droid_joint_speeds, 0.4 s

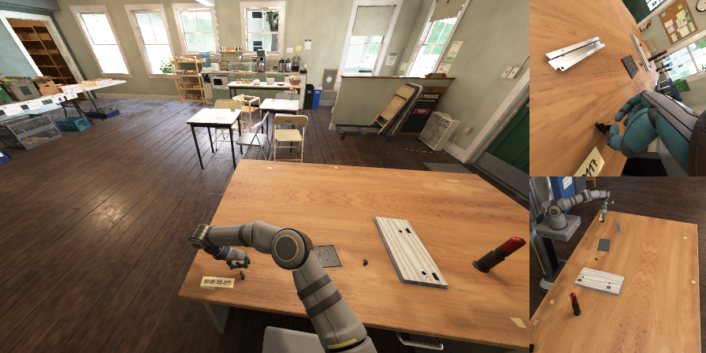R joints -25 71 55 69 118 -105 -26, 347 311 42, -19 -6 -98, 24 -97 1, 2, tips 14 29 90, 15 50 92, 6 36 63. Torso joints 505. Base. Camera 26 171 732, 80 11 -59, 13 -99 0

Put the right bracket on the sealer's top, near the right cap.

[0.00, 0.09, -0.04, 0.01, -0.02, 0.10, 0.04, 0.98, 0.000, 0.000, 0.000, 0.000, 0.000, 0.000, 0.000, 0.000, 0.000, 0.000, 0.000, 0.000, 0.000]
